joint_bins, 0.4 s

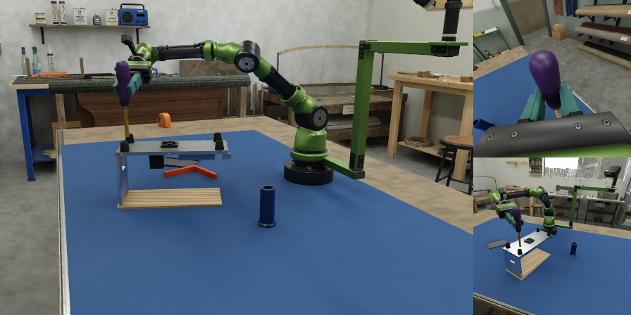R joints -7 47 -47 58 64 110 51, 612 40 334, 45 81 -38, 88 -48 0, 29. Camera 768 1223 473, -36 -89 -27, -93 38 1

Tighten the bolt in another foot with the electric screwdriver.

129 133 129 125 132 123 130 0
